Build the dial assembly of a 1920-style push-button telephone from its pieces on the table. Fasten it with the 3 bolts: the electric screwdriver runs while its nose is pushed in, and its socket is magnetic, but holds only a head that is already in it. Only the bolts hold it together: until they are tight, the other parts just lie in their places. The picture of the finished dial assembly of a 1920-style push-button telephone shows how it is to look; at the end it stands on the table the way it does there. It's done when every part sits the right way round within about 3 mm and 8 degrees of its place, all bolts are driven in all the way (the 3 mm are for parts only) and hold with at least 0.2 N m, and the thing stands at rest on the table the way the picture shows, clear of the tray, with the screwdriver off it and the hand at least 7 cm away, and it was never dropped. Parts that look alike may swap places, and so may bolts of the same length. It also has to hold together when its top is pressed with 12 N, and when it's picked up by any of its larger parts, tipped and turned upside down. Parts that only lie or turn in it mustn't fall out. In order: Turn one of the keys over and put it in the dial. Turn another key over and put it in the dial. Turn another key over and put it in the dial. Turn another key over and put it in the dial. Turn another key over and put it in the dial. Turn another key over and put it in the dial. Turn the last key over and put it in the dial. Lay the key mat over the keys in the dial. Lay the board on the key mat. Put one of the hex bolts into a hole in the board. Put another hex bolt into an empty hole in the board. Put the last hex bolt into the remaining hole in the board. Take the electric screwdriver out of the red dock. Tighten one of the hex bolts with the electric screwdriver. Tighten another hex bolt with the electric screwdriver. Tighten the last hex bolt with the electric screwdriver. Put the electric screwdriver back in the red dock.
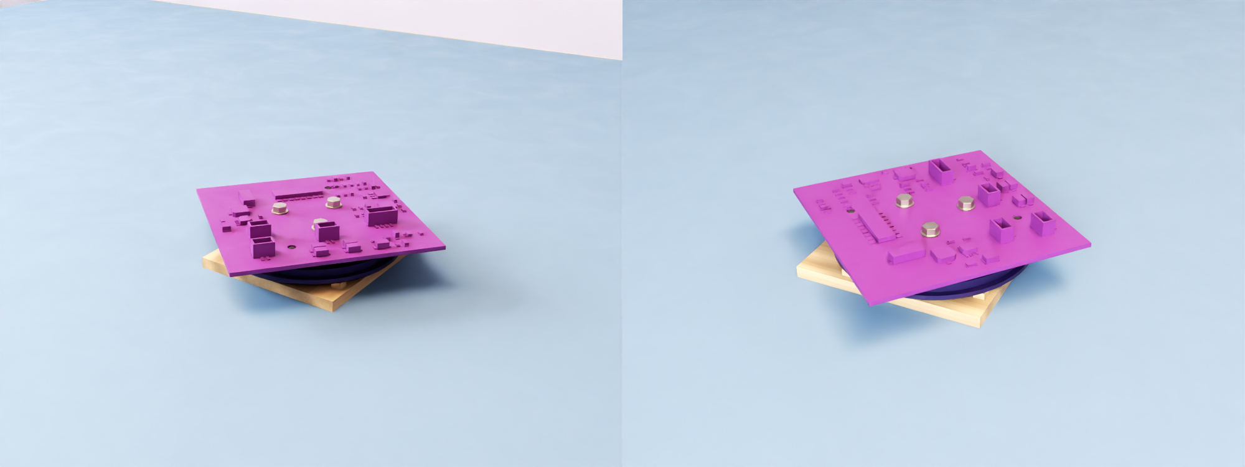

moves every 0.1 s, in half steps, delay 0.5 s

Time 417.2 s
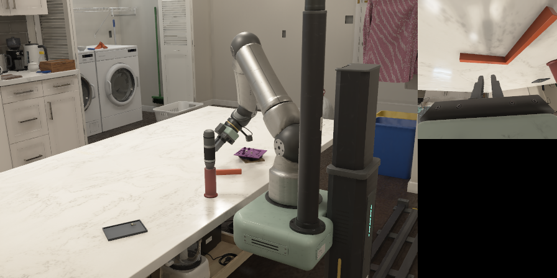C516 R489636660434571476534500406016e524529612

R443498429507496480500
R447500427509496481500
R451500422507494483500
R456498416507494483500
R463500415509496481500
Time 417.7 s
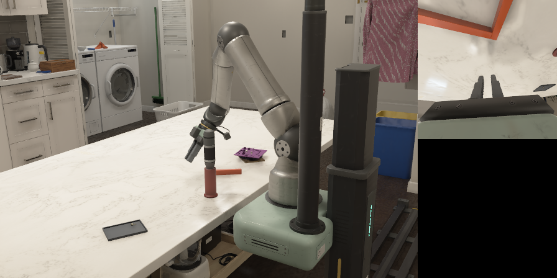C516 R471636641449584479538500407016e515521594

R466502412509496484500e481490428
R466504412509496484500
R469502411507496483500
R474502411507496483500
R477502411509496484500
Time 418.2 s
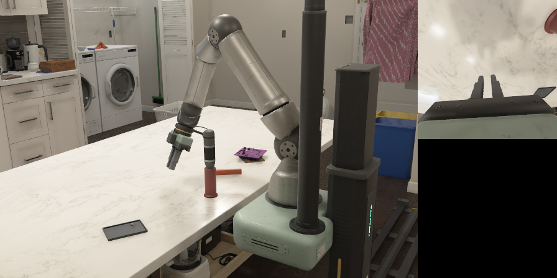C516 R458636619466593484542500409016e509516576

R477500408509496484500
R477500408509498484500
R477502408509498484500
R477502408508496485500
R480504408508496485500
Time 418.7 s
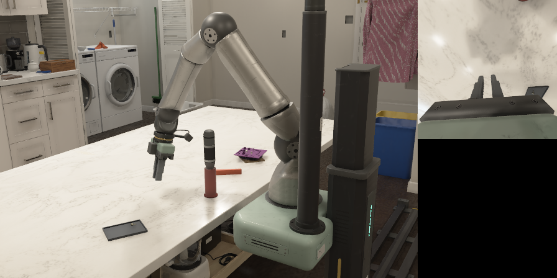C516 R449637594482598490545500411016e504514557

R481504409509496484500
R481506409509496484500
R482510412508496485500
R485516420508496488500
R489522437506498490500
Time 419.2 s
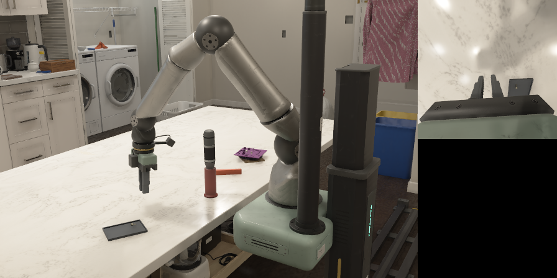C516 R442637569497600498548499412016e501517537

R495528461504498493500
R497526482
R501512493500500500500
hold
R500500500
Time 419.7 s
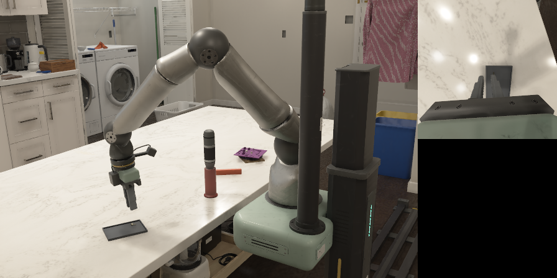C516 R437641546510599506551500414016e497525521

hold
hold
hold
hold
hold
hold
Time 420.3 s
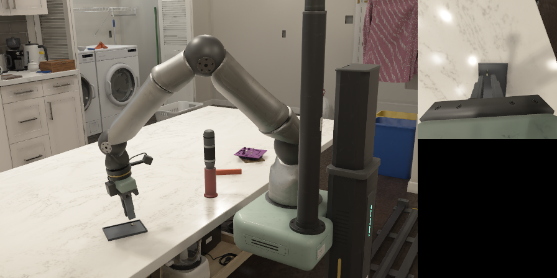C516 R437644544511599506551500414016e495527519

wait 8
R500502500
R500510500500506500500
R499520502500510500500
R499522502500510500500
R499520502
R499516502500504500500
R500514500
R501512498
R500508500
R500506500
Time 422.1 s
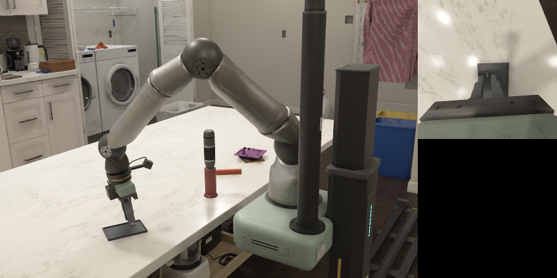C516 R437648544512599506546500411016e493530519

hold
hold
R500504500
hold
hold
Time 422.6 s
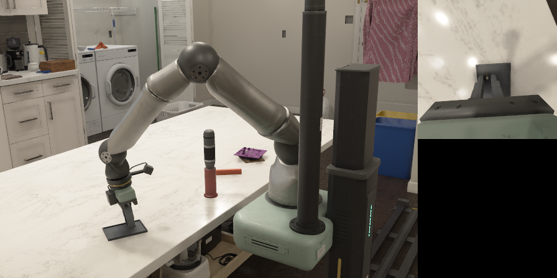C516 R437651544512599505544500410016e491531519

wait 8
R500502500
R500500500500500500497
hold
R500500500500500500497
hold
R500500500500500500497
hold
hold
R500498500
R500494500
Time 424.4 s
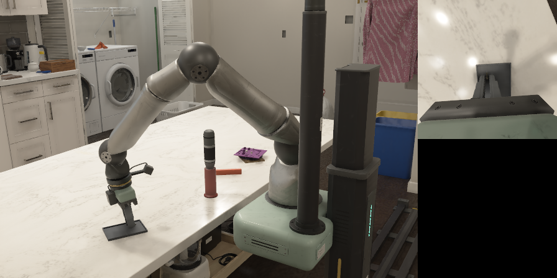C516 R437651544512599505544499410010e491531519

R500488500
R500480500
R500484500
hold
hold
hold
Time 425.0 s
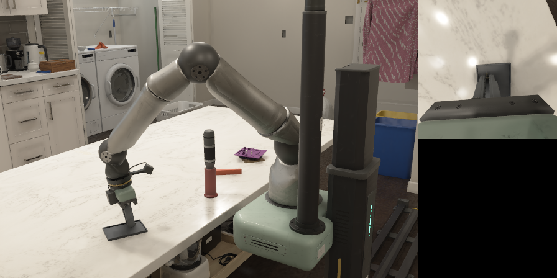C516 R437650544512599505544499410009e492531519

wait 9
R500496500
R502476504
R504458517499498502500
R510458546496496507500
R516466575494494513500
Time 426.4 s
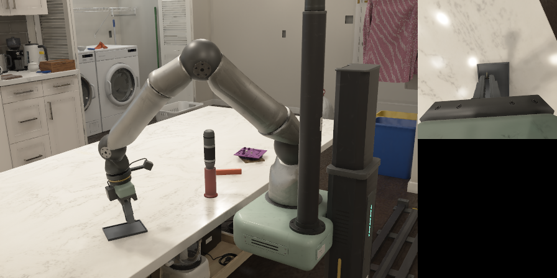C516 R437648544512599505544499410009e493530519

R520474589491492516500
R519480591490490515500
R517486592490490515500
R519492591491490516500
R520498592491492516500
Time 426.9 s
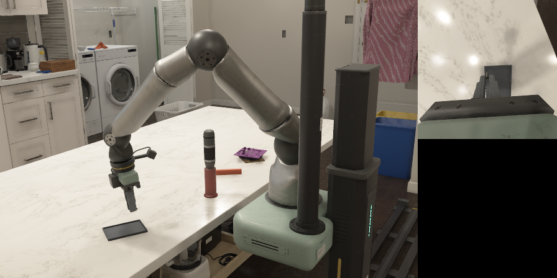C516 R439639554506600503547500412009e499522526

R520500592490492515500
R520500592488490514500
R521500591490490515500e505502571
R524500591490492515500
R529500592487492515500
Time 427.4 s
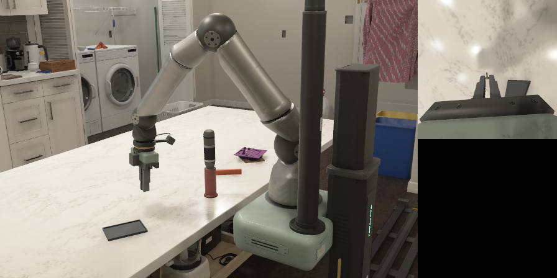C516 R445636579491599494555500416009e504515547

R530500590487494515500
R531498589488496516500
R535496587487496515500
R541498589487498515500
R545498585487500515500
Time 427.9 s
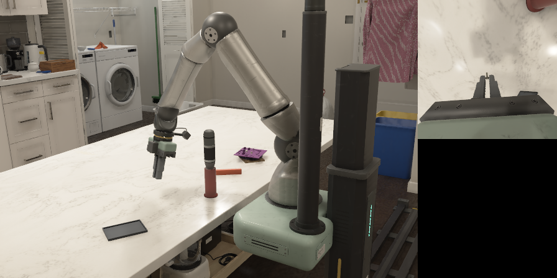C516 R452636605478596482562499421009e506515568

R552498580488502514500
R555498580488504514500
R555496580488504516500
R556500576488506516500e521532567
R561502573487506515500
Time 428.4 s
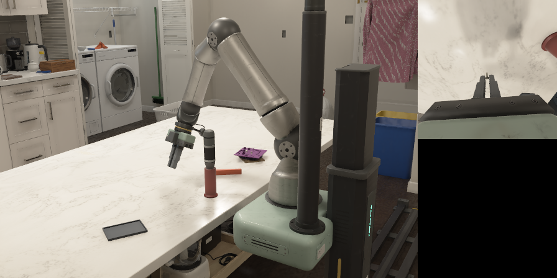C516 R464635629464588470564499423009e510520588

R564504572487508515500
R568504571488510516500
R566502564490512515500
R569502561490514515500
R572504558491514516500
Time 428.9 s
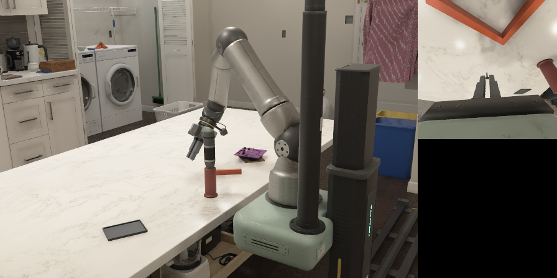C516 R480635650450578462561500420009e517528606

R575504558491514516500
R576502556491514516500
R577500555491514516500
R576502553491514516500
R574504552491516516500e558550537
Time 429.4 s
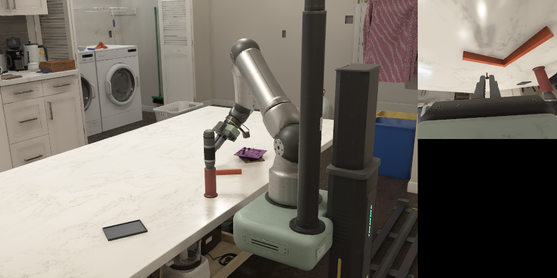C516 R500635668435565462551500414009e531538622

R574504555493516517500
R573506553494514516500
R568506549494514516500
R560506544495512514500
R545512534496510510500
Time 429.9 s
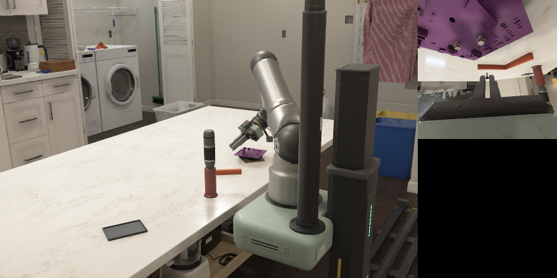C516 R522636683421551467539500408009e548550634

R527516521499506507500
R513512509
hold
R500500500500502500500
hold
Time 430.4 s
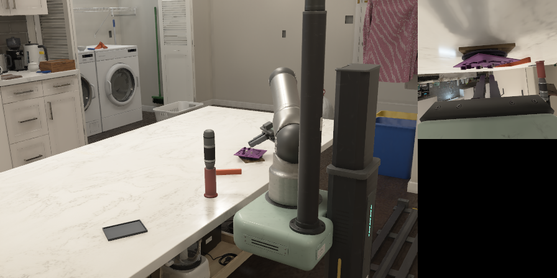C516 R539638695411538474528499404009e564565640

hold
hold
hold
hold
hold
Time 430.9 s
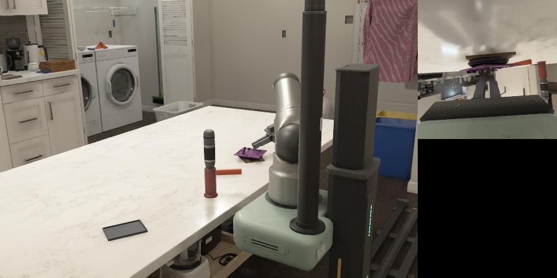C516 R541639696410537476526500403009e566568641

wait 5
R502504501
R502506501
R502506501
R502506501
R500506500
R498504499
R498504499
hold
R499504502
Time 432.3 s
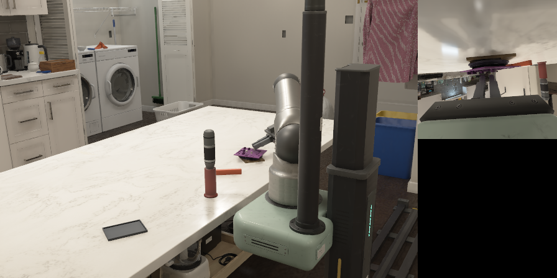C516 R541640696410537476526500403009e566569641

R497504500
hold
R498502499
R500502500
R500502500
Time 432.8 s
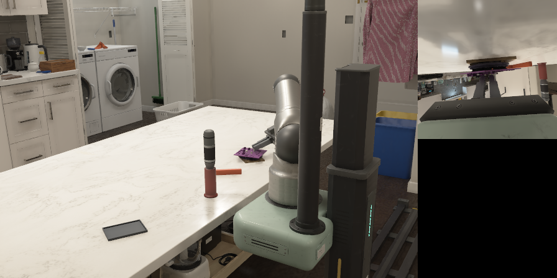C516 R541642696410537476526500403009e566570641

R500502500
R502502501
hold
hold
R501500498
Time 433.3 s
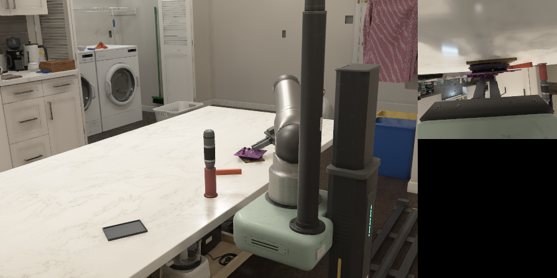C516 R541642696410537476526500403009e566570641

hold
R500500500
hold
R500500500500500500507
hold
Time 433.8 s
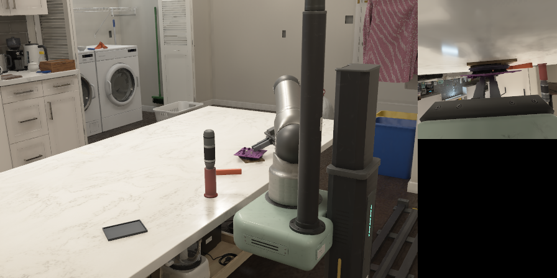C516 R541643696410537476526500403009e566570641

hold
hold
hold
hold
hold
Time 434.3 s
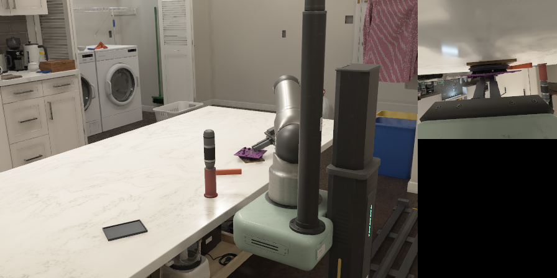C516 R541643696410537476526500403016e566570641

hold
hold
hold
hold
hold
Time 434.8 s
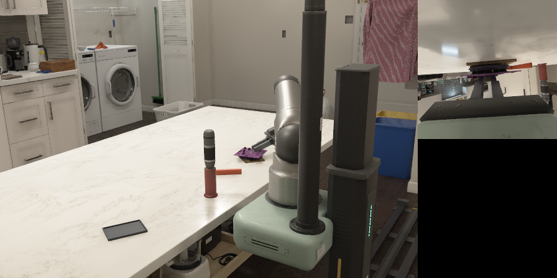C516 R541643696410537476526500403016e566570641

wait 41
R500482500
R499458502
R500462500
hold
R500500500
hold
hold
R500500500
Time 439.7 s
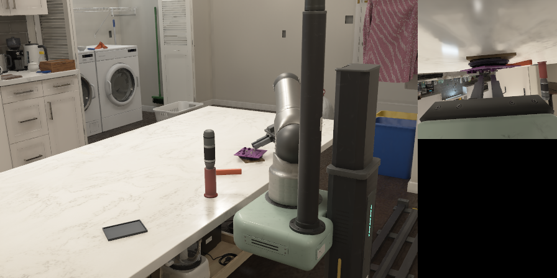C516 R541637696410537476526500403016e566566640

B500495500
B500483500
B500468500
B501456500
B501447501
B500443501
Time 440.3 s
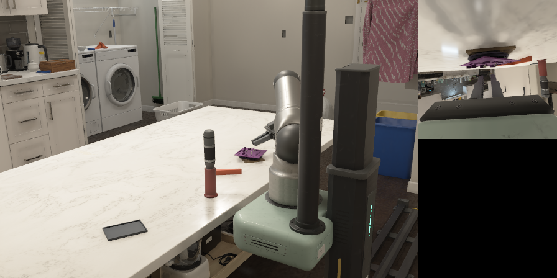C516 R541636697410537476526500403016e566566641

B500444500
B500448500
B500456501
B500468501
B500483500
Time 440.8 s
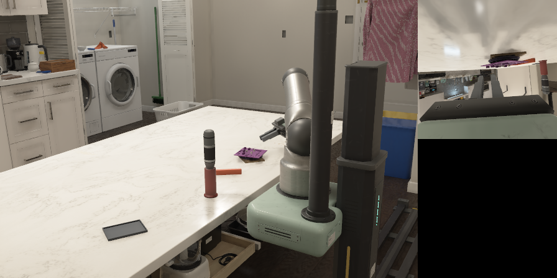C516 R555636717410537476526500403016e580566661

hold
hold
hold
hold
hold
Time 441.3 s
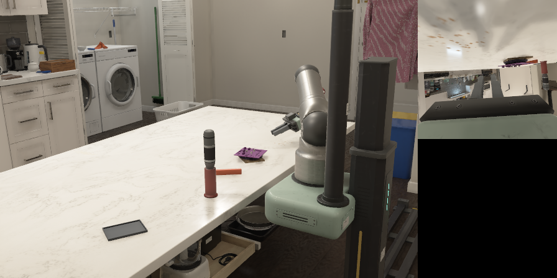C516 R568637735410537475526500404016e593566679

hold
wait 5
R500496500500500500504
R498478496
R493458486501498496500
R482448463504494490500
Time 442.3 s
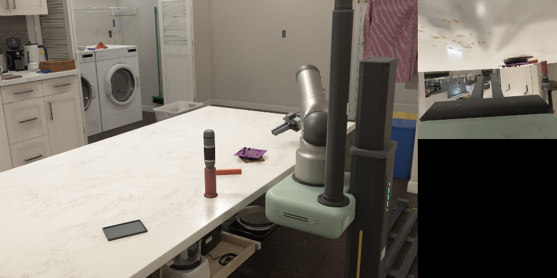C516 R567636734410537476526500404016e592566678

R469448441505488486503
R461452429506486484500
R461458423507486483503
R462460419506486481500
R462462419506486481503
R462466419509484481500
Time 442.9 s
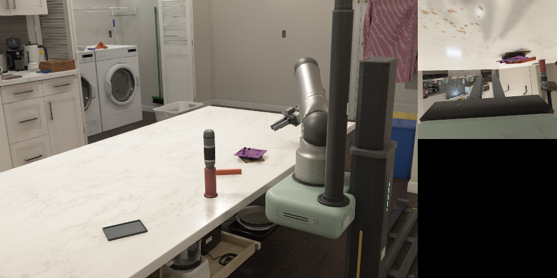C516 R564627728413541474529500404023e586551673

R461472418509484481504
R461474420509484481500
R462476422510484482503
R461476420510486482500
R459476419510486482503
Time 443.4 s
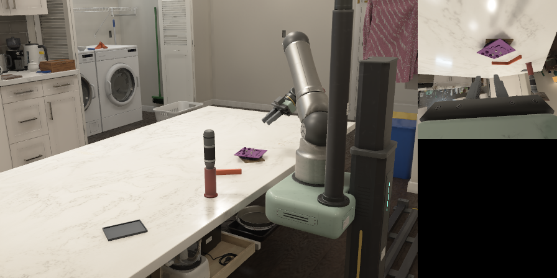C516 R553616707425557466541500409029e574527655

R459476419510486482500
R459476419512486484504
R461474420512484484500
R459474422512484484503
R459476422513486485500
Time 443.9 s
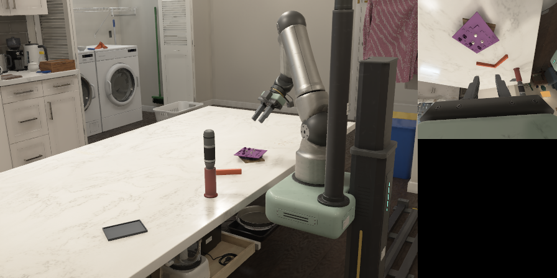C516 R542609685441572463553500415039e567511632

R459476419513486485503
R459478419512486486500
R459478419512486486503
R459476419515486486500
R458476418516486488504
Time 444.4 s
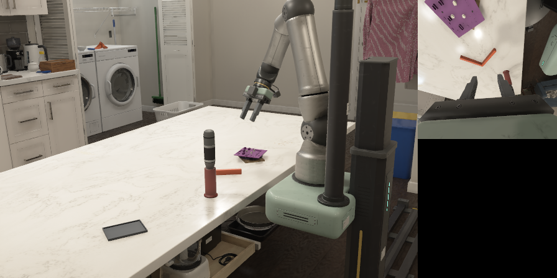C516 R530602663459585465565500424046e571502608

R459478419516486488500
R461480420515486486503
R459478419513486488500
R458476418515486489504
R459478419518486489500
